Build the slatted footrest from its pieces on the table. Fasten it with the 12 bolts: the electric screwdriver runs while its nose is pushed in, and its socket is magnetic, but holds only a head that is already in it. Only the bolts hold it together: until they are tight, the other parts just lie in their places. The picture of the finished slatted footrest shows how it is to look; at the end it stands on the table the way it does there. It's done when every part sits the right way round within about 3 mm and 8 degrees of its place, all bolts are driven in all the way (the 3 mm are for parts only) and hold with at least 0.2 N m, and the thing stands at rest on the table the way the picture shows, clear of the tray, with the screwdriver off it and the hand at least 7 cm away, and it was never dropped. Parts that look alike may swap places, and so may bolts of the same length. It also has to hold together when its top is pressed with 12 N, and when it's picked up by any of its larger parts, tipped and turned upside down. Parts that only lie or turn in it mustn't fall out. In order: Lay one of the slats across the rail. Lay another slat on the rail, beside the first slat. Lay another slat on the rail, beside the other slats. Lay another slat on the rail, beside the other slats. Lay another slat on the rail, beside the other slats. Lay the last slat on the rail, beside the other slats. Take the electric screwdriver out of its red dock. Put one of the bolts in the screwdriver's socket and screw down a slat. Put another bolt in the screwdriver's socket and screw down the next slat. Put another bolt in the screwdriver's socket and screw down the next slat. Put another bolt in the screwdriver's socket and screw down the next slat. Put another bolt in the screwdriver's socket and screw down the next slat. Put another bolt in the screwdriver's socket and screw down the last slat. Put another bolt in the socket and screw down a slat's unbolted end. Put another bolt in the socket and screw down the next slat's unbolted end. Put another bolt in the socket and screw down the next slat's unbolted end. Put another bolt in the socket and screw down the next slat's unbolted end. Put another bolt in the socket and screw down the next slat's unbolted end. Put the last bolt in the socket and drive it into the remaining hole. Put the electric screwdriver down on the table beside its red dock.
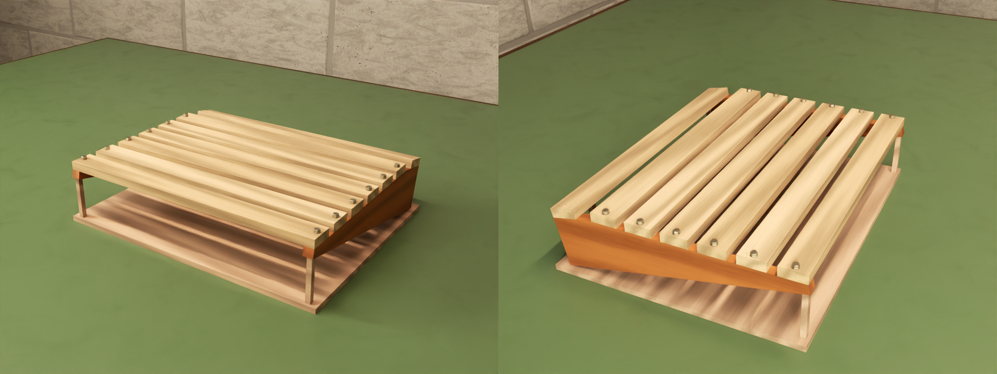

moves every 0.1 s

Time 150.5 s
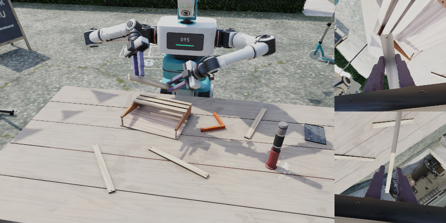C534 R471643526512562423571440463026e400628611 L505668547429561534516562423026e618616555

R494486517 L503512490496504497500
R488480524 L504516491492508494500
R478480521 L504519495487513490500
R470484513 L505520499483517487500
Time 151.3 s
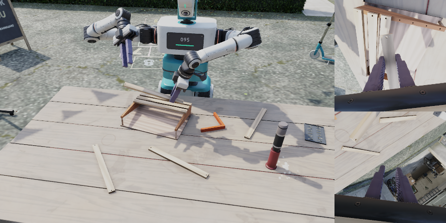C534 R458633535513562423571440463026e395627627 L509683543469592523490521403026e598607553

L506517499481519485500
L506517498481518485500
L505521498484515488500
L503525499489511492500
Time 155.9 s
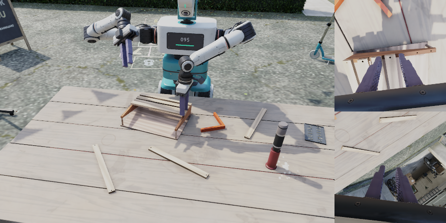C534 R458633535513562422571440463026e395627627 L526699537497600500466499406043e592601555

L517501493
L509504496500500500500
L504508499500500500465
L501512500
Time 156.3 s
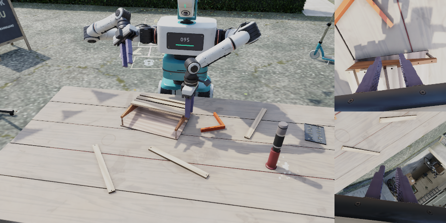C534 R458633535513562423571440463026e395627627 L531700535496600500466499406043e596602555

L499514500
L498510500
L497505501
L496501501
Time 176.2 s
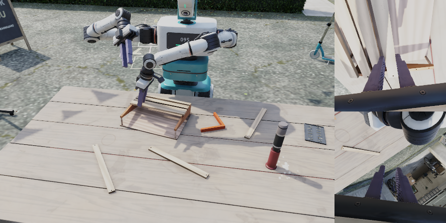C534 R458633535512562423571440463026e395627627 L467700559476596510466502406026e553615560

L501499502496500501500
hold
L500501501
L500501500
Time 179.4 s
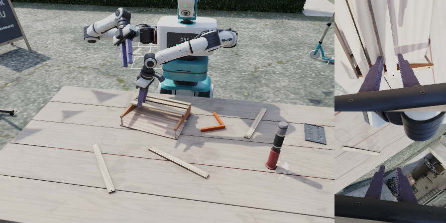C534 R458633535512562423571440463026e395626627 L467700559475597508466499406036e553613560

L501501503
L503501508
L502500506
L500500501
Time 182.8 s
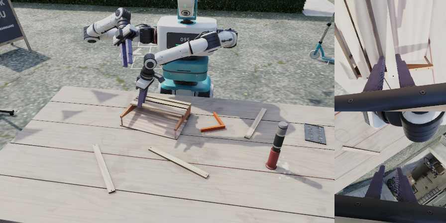C534 R458633535512562423571440463026e395626627 L467700559475596509466500406026e553614560

L500498499506500498500
L500499500
L500500500497500501500
L500500501490500503500
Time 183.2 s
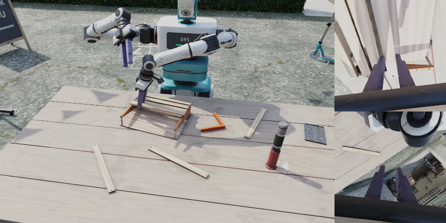C534 R458633535512562423571440463026e395627627 L467700558476596513466504406026e552616560

L501499501488500504500
L501499501493500503500
L500499500501500500500
L500500498509500496500
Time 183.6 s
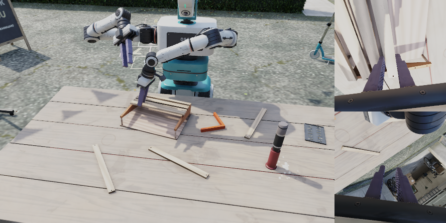C534 R458633535513562422571440463026e395627627 L467700559473596503466494406026e554610560

L500500499510500496500
L500499502503500499500
L501499503497500501500
L501499502
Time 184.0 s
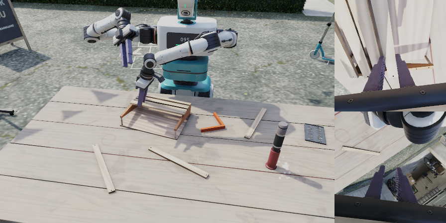C534 R458633535512562423571440463026e395626627 L467700559475596510466501406026e553613560

L501500501499500500500
L500501500
L500501500
L500501500
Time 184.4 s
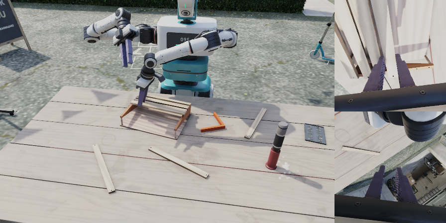C534 R458633535512562423571440463026e395627627 L467700559475596509466500406026e553613560

L500501500500500500514
L500500500500500500510
hold
hold
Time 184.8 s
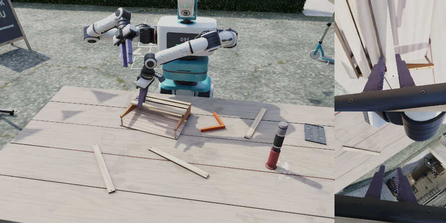C534 R458633535512562423571440463026e395627627 L467700559475596509466500406034e553613560

hold
hold
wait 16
L499501498
L499502498
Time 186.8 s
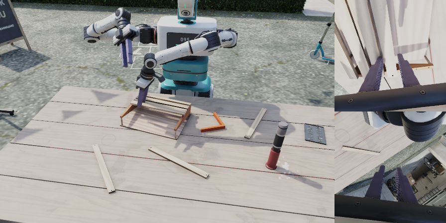C534 R458633535512562423571440463026e395626627 L467700559475596508466499406036e553613560

L502502504
L504500508
L503499506
L500500500
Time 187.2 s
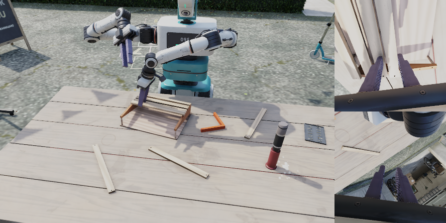C534 R458633535513562422571440463026e395626627 L468700561475596508466499406036e554612560

L497500492
L496500490
L497500494
hold
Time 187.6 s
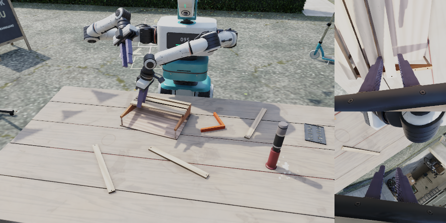C534 R458633535512562423571440463026e395627627 L467700558475596509466500406036e553614560

L501500502
L502500503
L501500502
hold
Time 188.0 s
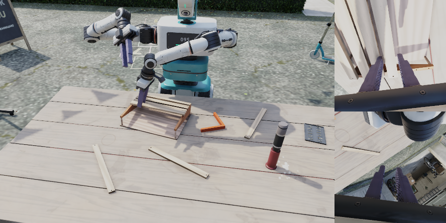C534 R458633535512562423571440463026e395626627 L467700559475596508466499406036e553613560

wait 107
L500500500500500500510
L500497500
L500493500
L507491497500500499500
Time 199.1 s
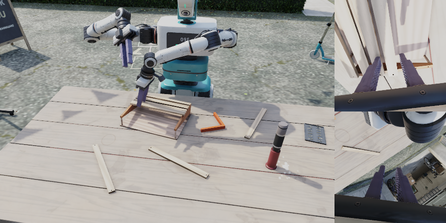C534 R458633535512562423571440463026e395626627 L468698559475596509466500406046e554613560

L518492493499501497500
R500500500 L529494488498501496500
L538497485498500494500
L543498483498500493500
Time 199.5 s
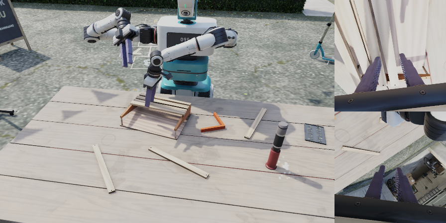C534 R458633535513562422571440463026e395627627 L481696554482598506465499406046e561608558

L544499484498500493500
L544499483497500493500
L544499483497501493500
L540499484498501493500
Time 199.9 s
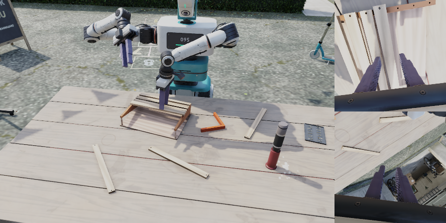C534 R458633535513562422571440463026e395627627 L500696546491600502465499407046e572603556

L535500487498500494500
L526499490499500495500
L517499493499500497500
L509500497
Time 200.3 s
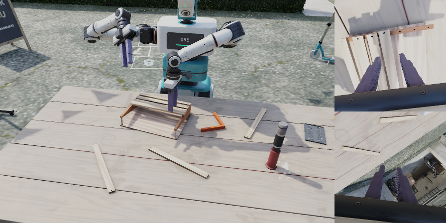C534 R458633535513562423571440463026e395627627 L510695543497600500464499407046e578601556

hold
hold
hold
hold
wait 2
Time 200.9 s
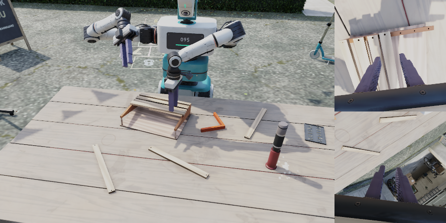C534 R458633535512562423571440463026e395627627 L511695543497600500465499407046e579600556

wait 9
L501502500500499500493
L502505500500498499500
L503508500500498499500
L503509501500498500500
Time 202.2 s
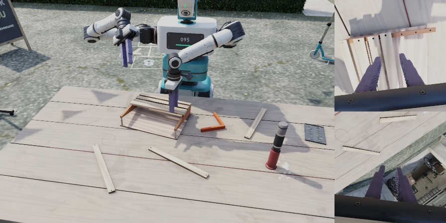C534 R458633535512562423571440463026e395627627 L511697543498600500467499406046e578601556

L502509501
L501508500
L500506500
L500503500
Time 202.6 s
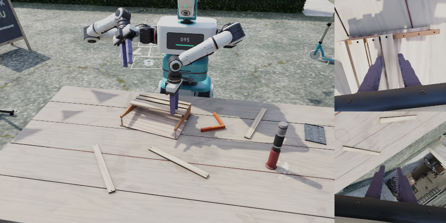C534 R458633535512562423571440463026e395627627 L512701543498600500468499405039e578602555

hold
hold
L500500500500500500476
hold
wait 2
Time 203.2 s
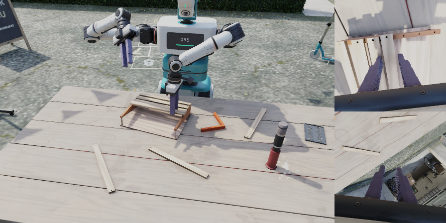C534 R458633535512562423571440463026e395627627 L512701543498600500468499405029e578603555

hold
hold
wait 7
L500499500499500501500
L501499500497500502500
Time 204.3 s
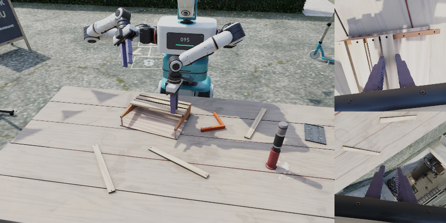C534 R458633535512562423571440463026e395627627 L512701543497600499468498405026e579602555

L501498500499500501500
L500499499506500499500
L499499499505500499500
L500500500497500502500
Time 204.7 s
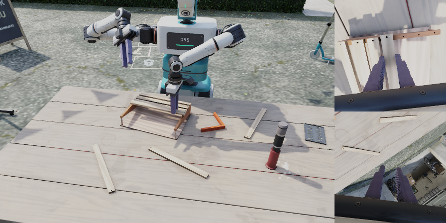C534 R458633535512562423571440463026e395627627 L512700542497600503468502405026e579604555

L500499501496500502500
L500498500504500500500
L500499499504500500500
L501500500497500502500
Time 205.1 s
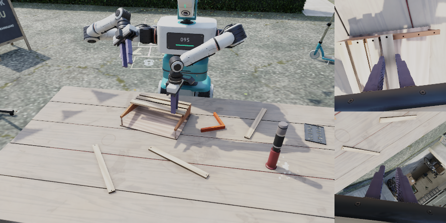C534 R458633535512562423571440463026e395627627 L512700542496600503468502405026e580603554

L500499501496500502500
L500498500504500500500
L500499499504500499500
L500499500497500502500
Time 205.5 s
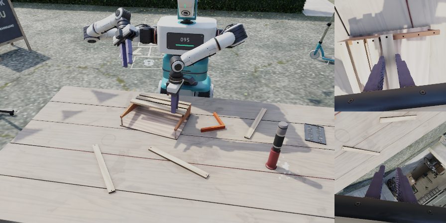C534 R458633535512562423571440463026e395627627 L512700542495600502468501405026e581603554

hold
L500498501500500501500
L500500500503500500500
hold
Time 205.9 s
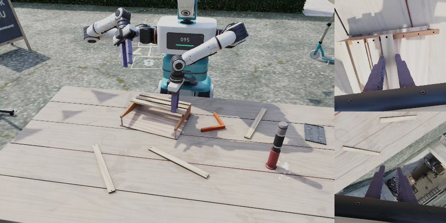C534 R458633535512562423571440463026e395627627 L512699543493600502468499405026e582602555

L500499500501500500500
hold
L500500500
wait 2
L499499500
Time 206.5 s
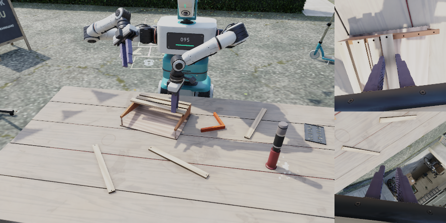C534 R458633535512562423571440463026e395627627 L512699543493600502468500405026e582602555

L498497499499501499500
L497495499
L497495499499501499500
L498497499500501499500
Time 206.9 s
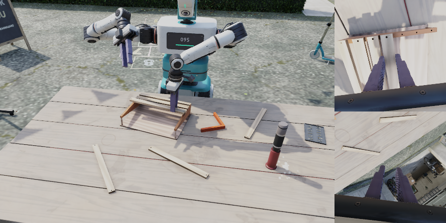C534 R458633535512562423571440463026e395627627 L511698542495600501466499406026e580602555

hold
hold
hold
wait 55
L500501500
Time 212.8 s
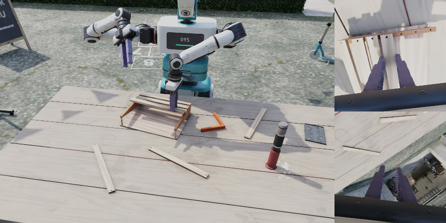C534 R458633535512562423571440463026e395627627 L511697542495600501466500406026e580602555

L501503500499500499500
L502505500499500498500
L501506500
L500505499
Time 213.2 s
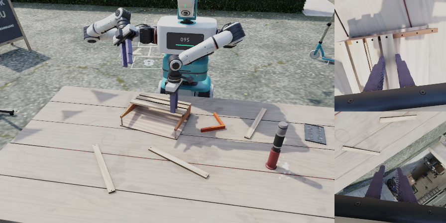C534 R458633535512562423571440463026e395627627 L512699542497600500466500406026e579602555

L500504499
hold
hold
L500500500
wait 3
L500500500500500500514
L500500500500500500511
hold
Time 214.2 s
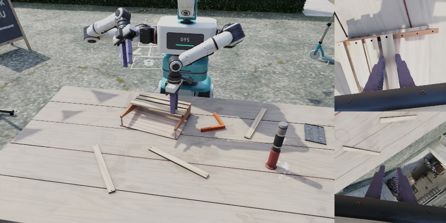C534 R458633535512562423571440463026e395627627 L512700542497600500466499406026e578603555

hold
hold
hold
L500500500500500500506
L502498500
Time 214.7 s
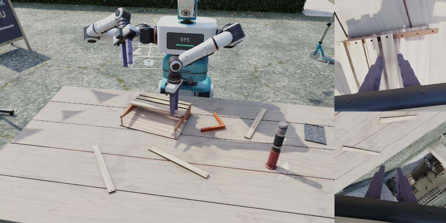C534 R458633535512562423571440463026e395627627 L512700542497600500466499406037e578603555

L505494499
L513494495
L524497490
L531499487
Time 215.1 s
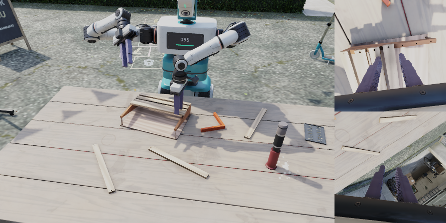C534 R458633535513562422571440463026e395627627 L518698540497600500466499406043e584601555

L533500488
L527501490
L518501493
L510504496e505499502
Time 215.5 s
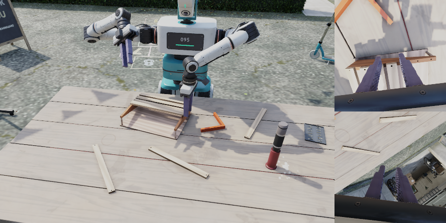C534 R458633535513562422571440463026e395627627 L529699536497600500466499406043e594601555

Re500498502 L504508499500501500465
L500512500
L500514500
L499511501
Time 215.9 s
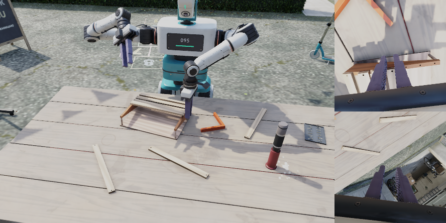C534 R458633535512562422571440463026e395626627 L530703535497600500465499406018e594603555

L497505501
L496501501
L496500501
L497500502
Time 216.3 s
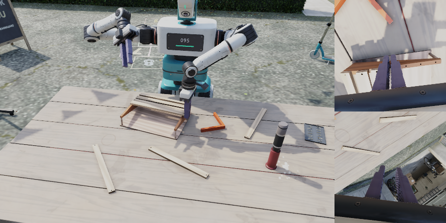C534 R458633535512562423571440463026e395626627 L529705536497600500465499406005e592604554

L497500501
L497500501500500500500
L498500501
L498500501
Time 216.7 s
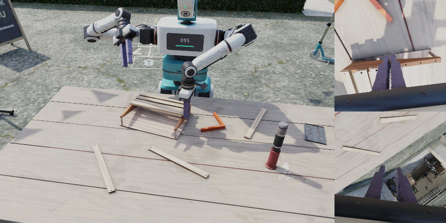C534 R458633535512562423571440463026e395626627 L528705536497600500465499406005e592604554

L498500501
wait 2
L500500500
L502499499500500500531
L504495499
